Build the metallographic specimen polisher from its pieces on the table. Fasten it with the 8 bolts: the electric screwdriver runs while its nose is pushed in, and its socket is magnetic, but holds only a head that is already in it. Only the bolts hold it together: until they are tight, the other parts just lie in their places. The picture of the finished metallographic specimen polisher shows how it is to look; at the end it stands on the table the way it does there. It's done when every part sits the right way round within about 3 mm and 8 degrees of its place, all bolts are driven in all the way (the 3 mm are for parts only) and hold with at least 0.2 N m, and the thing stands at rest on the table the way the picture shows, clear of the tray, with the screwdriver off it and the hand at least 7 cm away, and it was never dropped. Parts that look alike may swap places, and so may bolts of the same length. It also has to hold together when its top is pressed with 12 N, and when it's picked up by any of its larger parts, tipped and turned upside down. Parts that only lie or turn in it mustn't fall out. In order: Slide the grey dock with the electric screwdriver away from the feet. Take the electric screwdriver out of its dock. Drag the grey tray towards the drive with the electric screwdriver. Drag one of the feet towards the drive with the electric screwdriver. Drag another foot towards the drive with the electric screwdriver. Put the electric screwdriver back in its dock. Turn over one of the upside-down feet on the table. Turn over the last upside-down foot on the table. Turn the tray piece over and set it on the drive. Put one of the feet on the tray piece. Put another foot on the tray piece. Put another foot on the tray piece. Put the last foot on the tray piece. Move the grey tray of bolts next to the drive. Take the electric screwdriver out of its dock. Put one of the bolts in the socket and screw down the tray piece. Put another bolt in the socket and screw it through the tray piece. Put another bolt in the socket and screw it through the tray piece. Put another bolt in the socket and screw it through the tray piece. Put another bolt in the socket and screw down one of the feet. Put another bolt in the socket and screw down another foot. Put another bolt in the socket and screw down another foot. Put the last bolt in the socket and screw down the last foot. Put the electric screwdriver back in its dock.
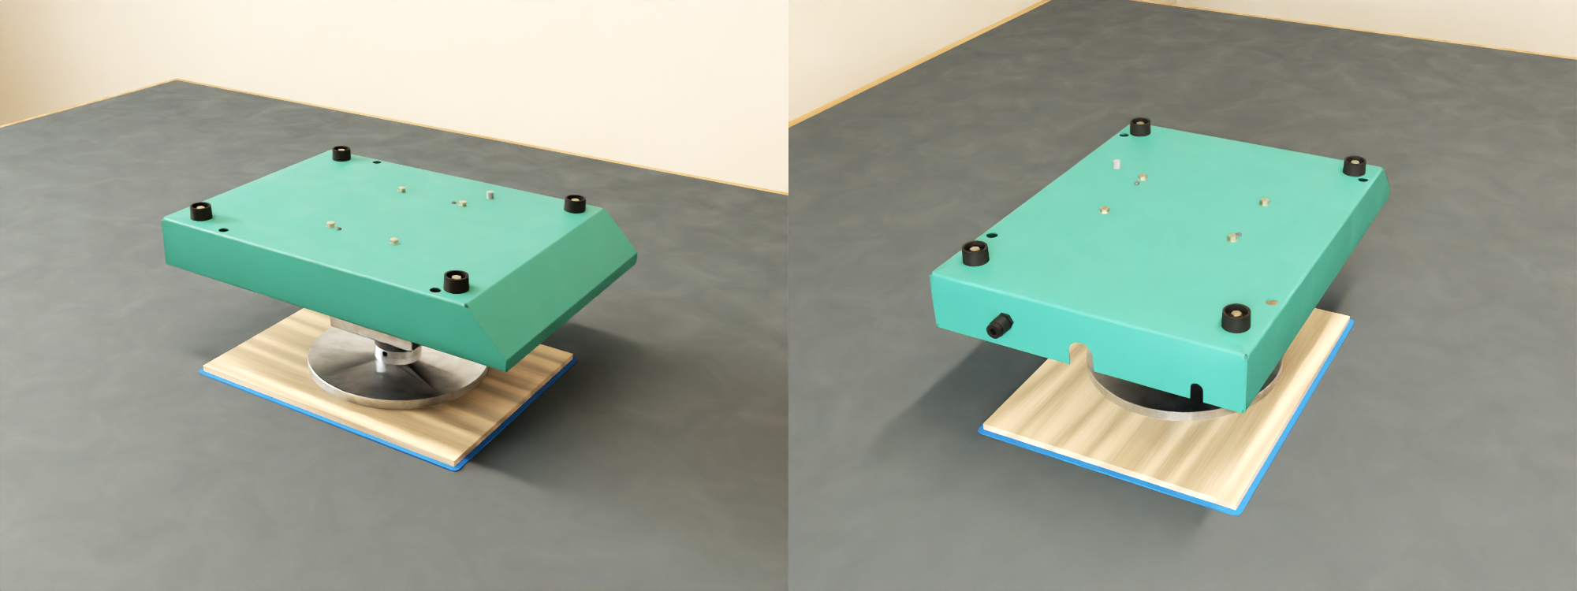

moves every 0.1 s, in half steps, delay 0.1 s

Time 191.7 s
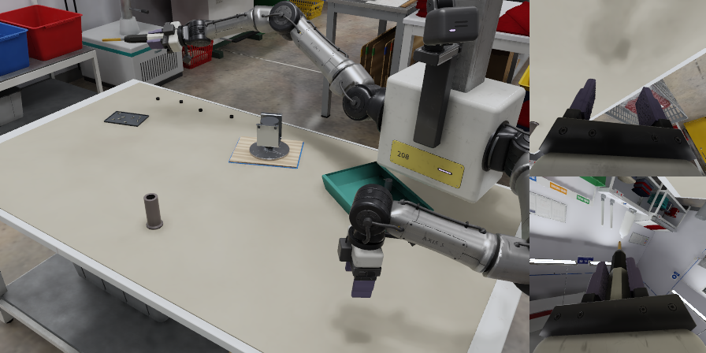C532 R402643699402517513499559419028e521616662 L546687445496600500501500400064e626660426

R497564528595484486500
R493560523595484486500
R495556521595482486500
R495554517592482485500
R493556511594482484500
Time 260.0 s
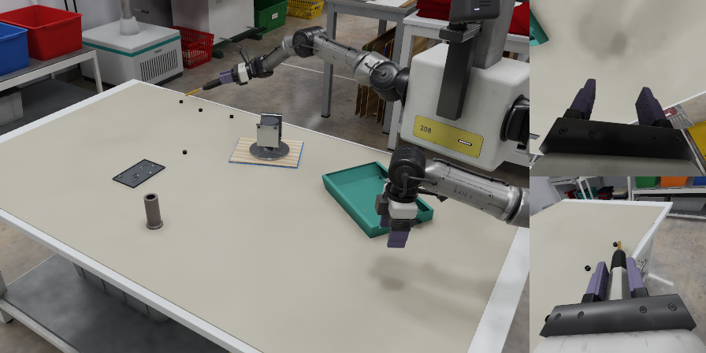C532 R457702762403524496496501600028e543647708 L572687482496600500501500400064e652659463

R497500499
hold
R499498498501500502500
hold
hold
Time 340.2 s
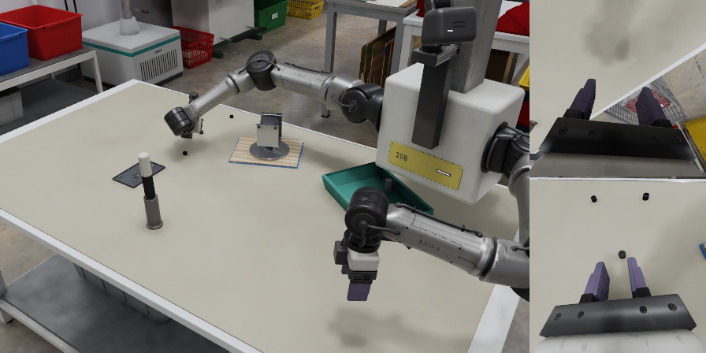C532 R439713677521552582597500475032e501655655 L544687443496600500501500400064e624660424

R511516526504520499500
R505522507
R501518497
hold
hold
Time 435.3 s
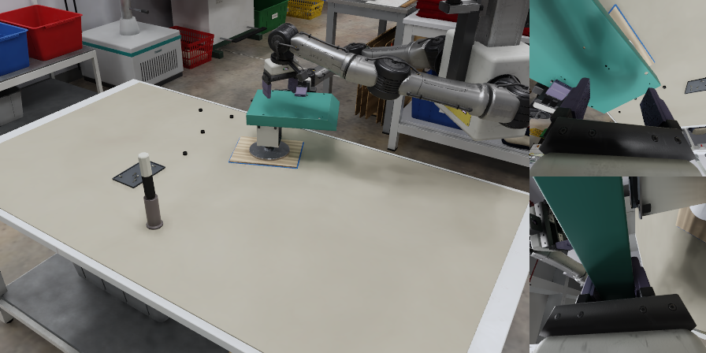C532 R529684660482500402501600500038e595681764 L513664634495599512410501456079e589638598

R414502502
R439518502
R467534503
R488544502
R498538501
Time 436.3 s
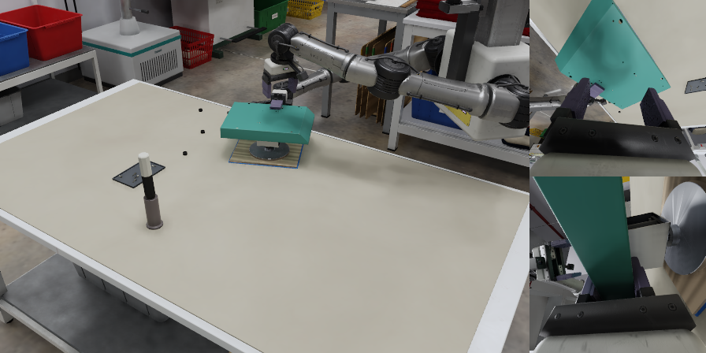C532 R511696661481500402500600500038e588688751 L513664634495599512410501456079e589638598

R500496500
hold
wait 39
R499500498
R501504497
R501506497495500504500
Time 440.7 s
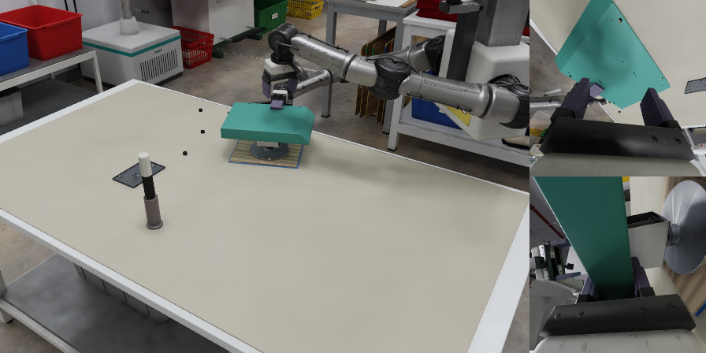C532 R511697661481500402500600500038e588688751 L513664634495599512410501456079e589638598

R499504498
R499504498
R498502501
R498504501
R500502500500502500500
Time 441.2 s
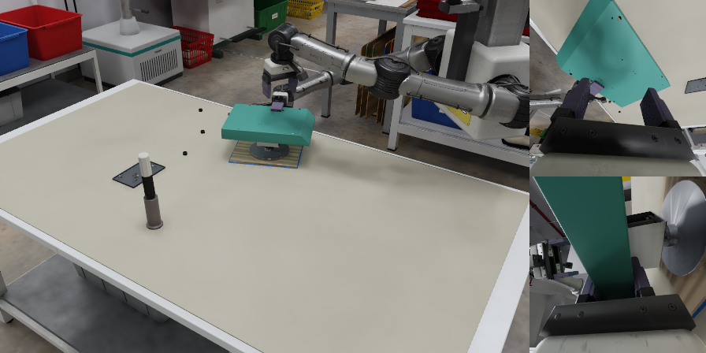C532 R511698661481498402499600498038e588690750 L513664634495599512410501456079e589638598

hold
hold
hold
hold
hold
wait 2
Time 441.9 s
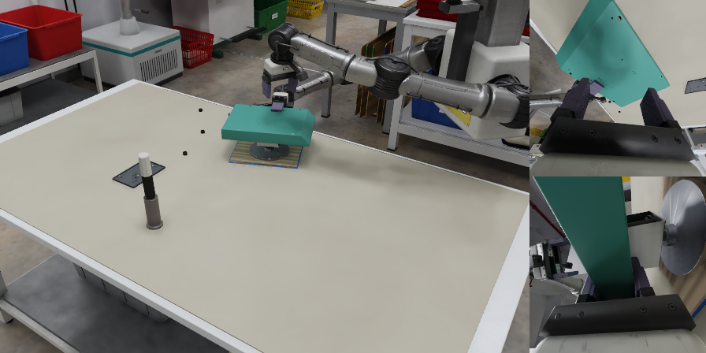C532 R512698661481499402500600499038e589690751 L513664634495599512410501456079e589638598

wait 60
R497500499498500501522
hold
hold
hold
hold
hold
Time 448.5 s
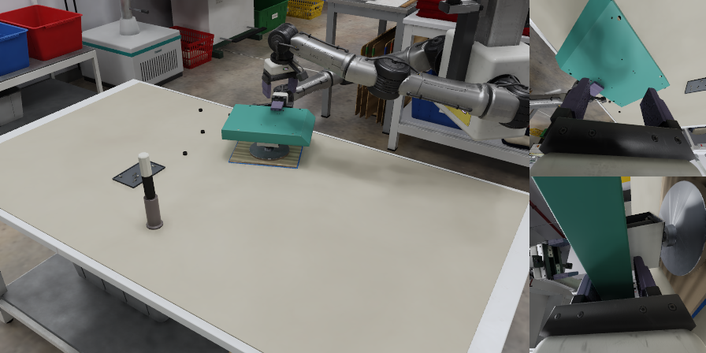C532 R511698661481498402499600498052e588690750 L513664634495599512410501456079e589638598

hold
hold
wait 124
R499500504
R501502516
R505504532
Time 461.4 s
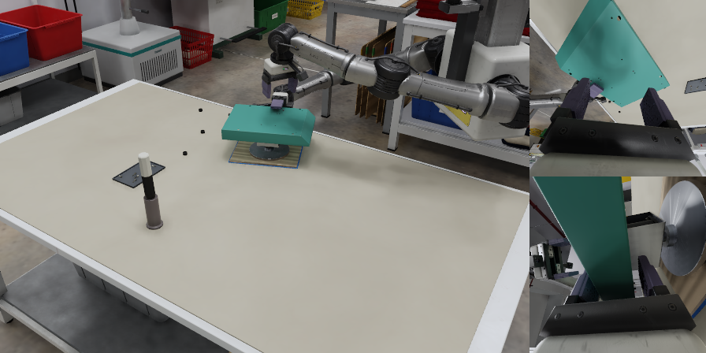C532 R511698661481498402499600498060e589690751 L513664634495599512410501456079e589638598

R511502545
R515500554
R515498556
R513490555
R509460539
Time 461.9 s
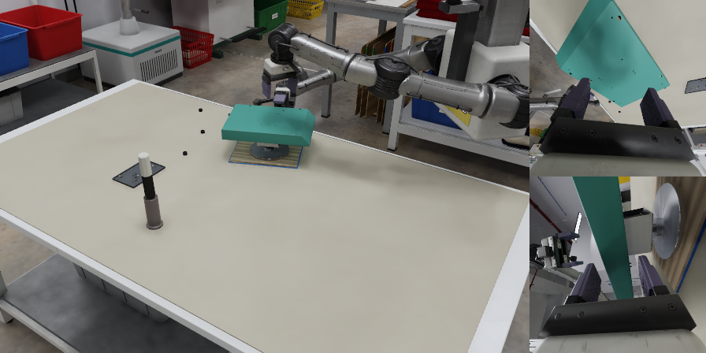C532 R514698674481498402499600498060e594690758 L513664634495599512410501456079e589638598

R504428524
R500408511
R497406503e494448515
R497402499
R497404499
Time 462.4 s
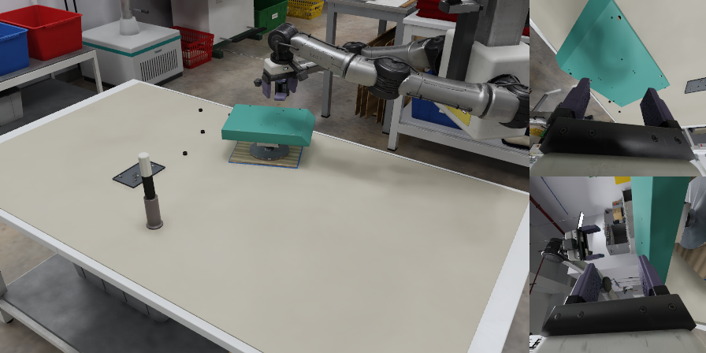C532 R515678679481498402499600498060e595680764 L513664634495599512410501456079e589637598

R502410499
R503424503
R501444504
R498464501
R497484499
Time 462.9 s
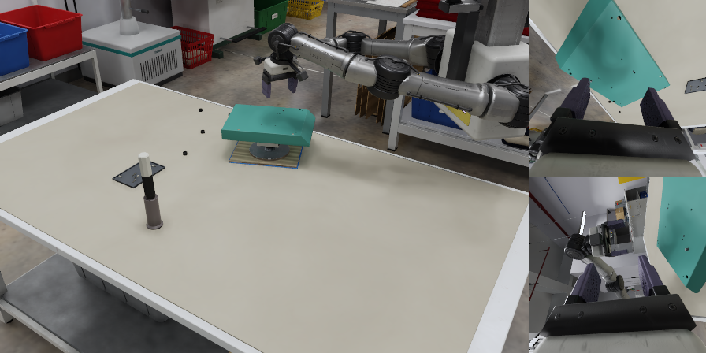C532 R515658679481498402499600498060e594669766 L513664634495599512410501456079e589637598

R499496498
hold
hold
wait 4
B504504507
B511511520
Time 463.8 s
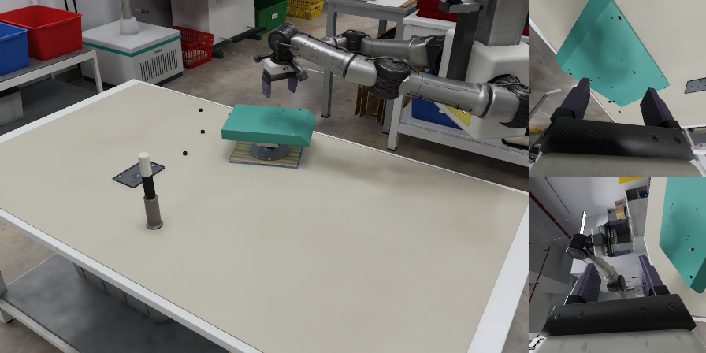C532 R515657679481498402499600498060e593669766 L513664634495599512410501456079e589637598

B519520536
B528528550
B536533561
B541536568
B544536572
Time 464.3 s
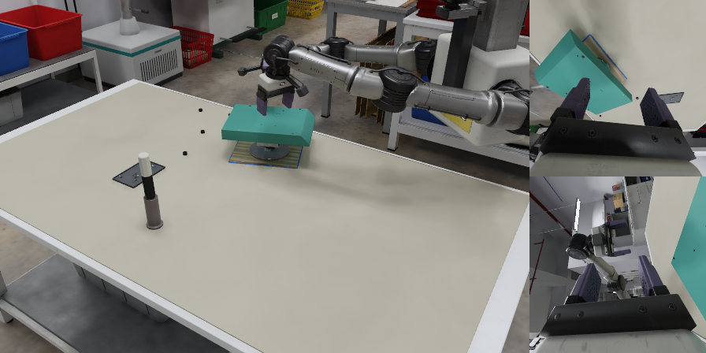C532 R503657642495498400500600498060e568669739 L507664598493599511417500444079e588637572

B547533573
B546529570
B542524562
B535518551
B527512538
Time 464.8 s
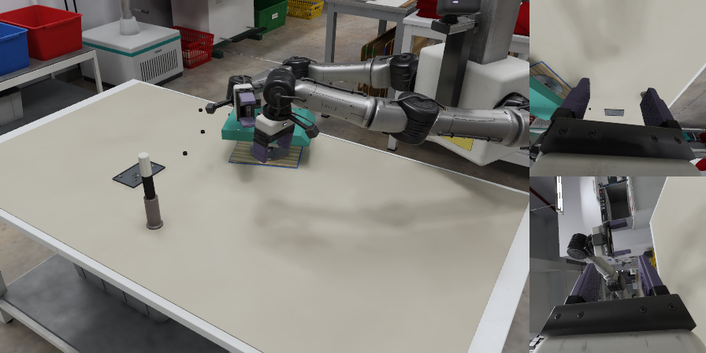C532 R489657574521498402500600498060e529669685 L505664532490599509434500425079e590637529

B516506523
B506502509
hold
hold
hold
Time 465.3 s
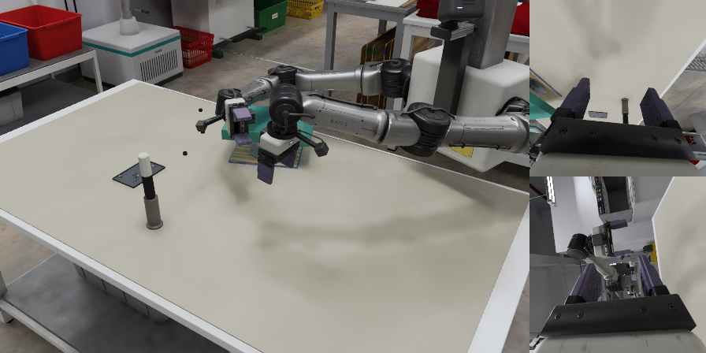C532 R488657555528498404500600498060e518669668 L507664515490599508440501420079e591637517

hold
hold
hold
hold
hold
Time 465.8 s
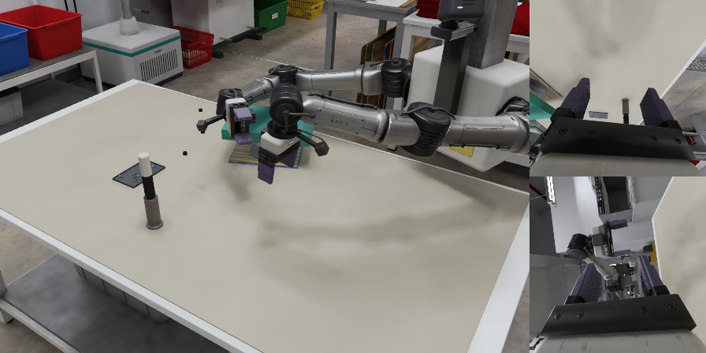C532 R488657555528498404500600498060e518669669 L507664515490599508440501420079e591637517

hold
hold
hold
hold
hold
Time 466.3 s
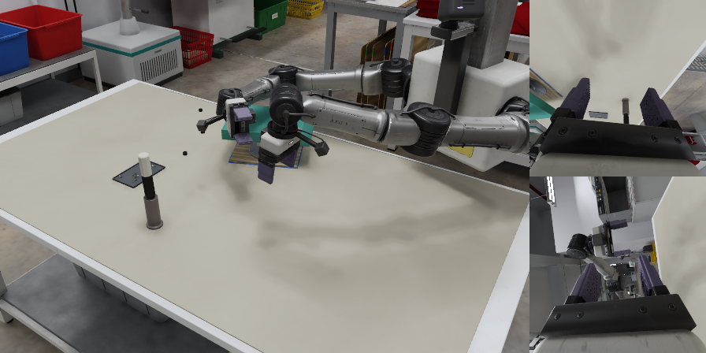C532 R488657555528498404500600498060e518669669 L507664515490599508440501420079e591637517

hold
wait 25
R499500503500502500485
R496502514501508497500
R492506532502516495474
R485512560504528492500
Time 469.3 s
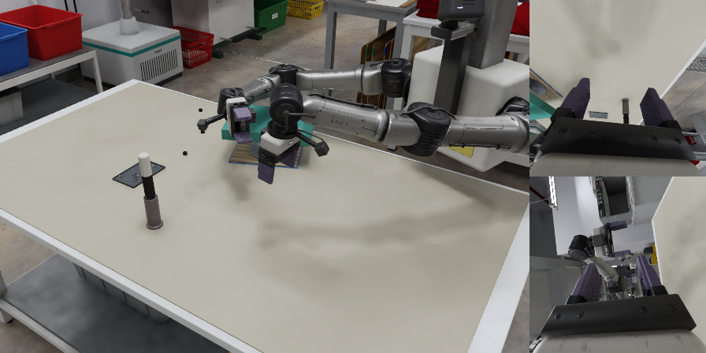C532 R488658557524498403501600499053e519669670 L507664515490599508440501420079e591637517

R476516584503540490500
R472518601502548487500
R469518606501552485500
R470518608500554483500
R472516607498554482500
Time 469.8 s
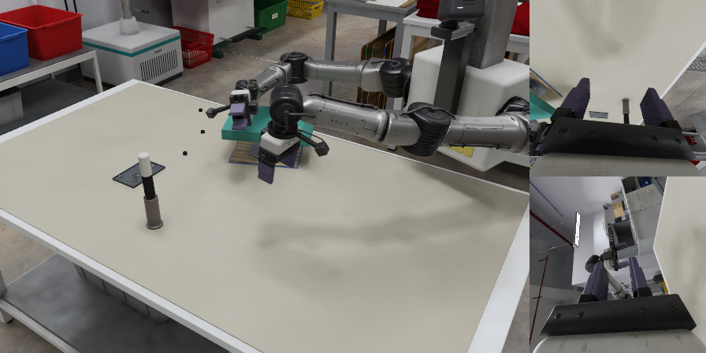C532 R481662581484500401512599498034e529666694 L507664515490599508440501420079e591637517

R473512594497546484500
R476508578495538487500
R477506569496534489500
R473508579495538485500
R467510600492548482500
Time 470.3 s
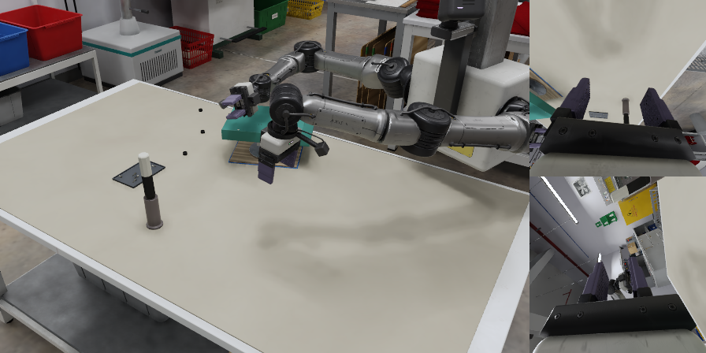C532 R474665604448502415523597488034e542661711 L507664515490599508440501420079e591637517

R463512612489556481500
R462512617486558477500
R464512614483558476500
R466510616481560477500
R465510618481560475500
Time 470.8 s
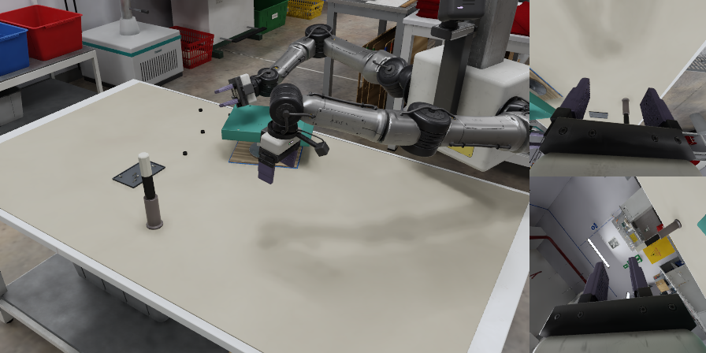C532 R464667633414508450529588463034e553650720 L507664515490599508440501420079e591637517

R463512619480558473500
R462516617478558474500
R464522616476558474500
R465528614474554475500
R464532614472552474500
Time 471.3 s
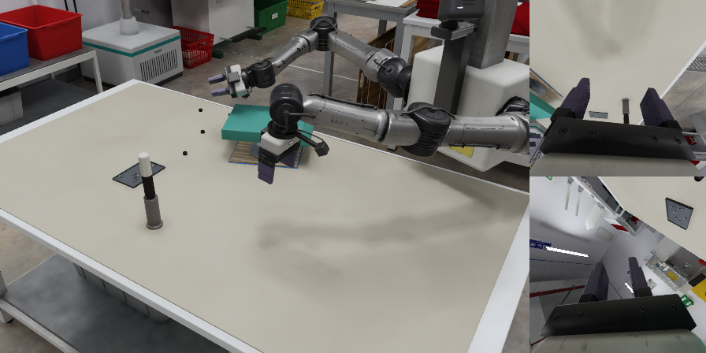C532 R455671664403524497520571433034e557644722 L507664515490599508440501420079e591637517

R462542611472550474500
R466554603471548476500
R470562595471546476500
R473562592469544477500
R472560590467542478500
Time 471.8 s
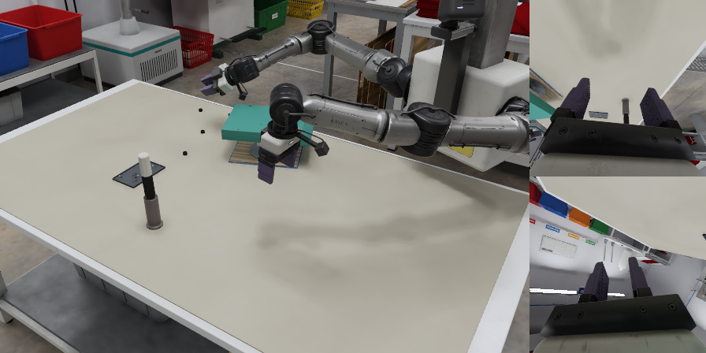C532 R446684692417548528499548412034e555646721 L507664515490599508440501420079e591637517

R471558595467542478500
R474556596465540478500
R479554598463538479500
R484558594461534480500
R485562592460534482500
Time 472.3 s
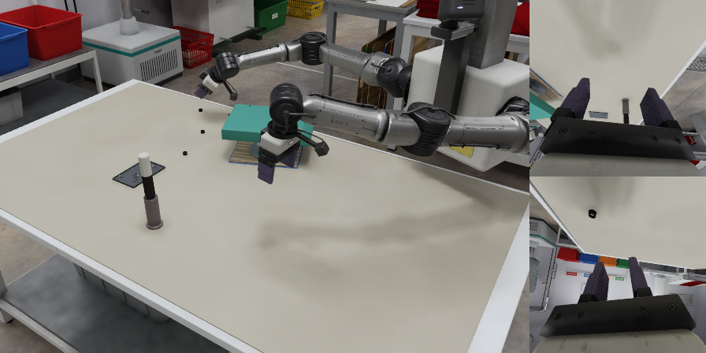C532 R439699718441573535472521406034e548655716 L507664515490599508440501420079e591637517

R485562579463530485500
R486556562469524490500
R491550535478514493500
R496544512
R498530501
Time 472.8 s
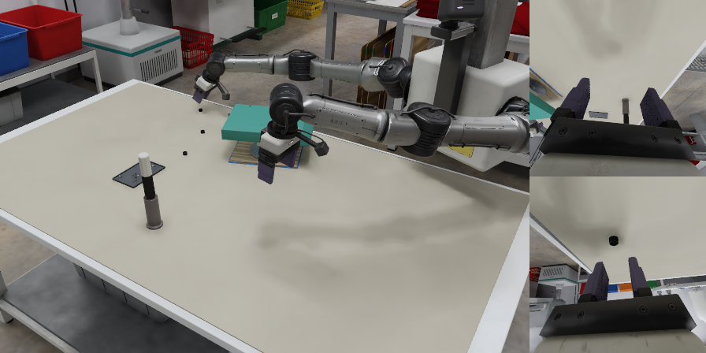C532 R437713734456587523454500411034e537668704 L507664515490599508440500420079e591637517

hold
hold
hold
hold
hold
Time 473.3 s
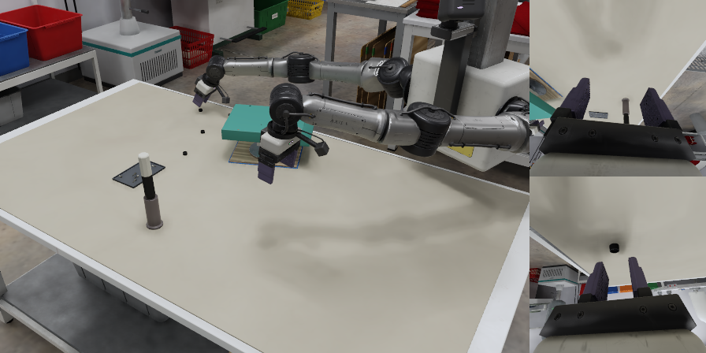C532 R436716734456587523454500411034e536670703 L507664515490599508440501420079e591637517

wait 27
R500502500500500500497
R495510504500500500509
R490522508498502501500
R486526509498502501497
R487526505
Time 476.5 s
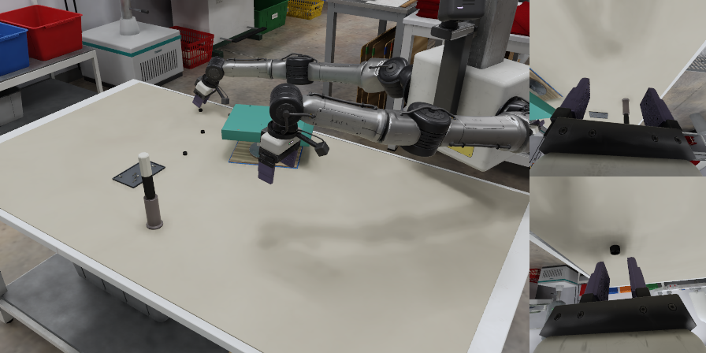C532 R436718735456587523453500411032e534671700 L507664515490599508440501420079e591637517

R491518503
R496510501
hold
R501500502502500499497
hold
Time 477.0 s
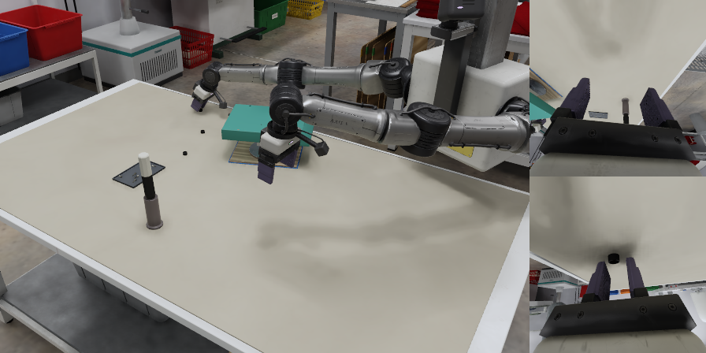C532 R434722735456587523453500412028e527671689 L507664515490599508440500420079e591637517

R498500501500500500497
hold
hold
R500500500
hold
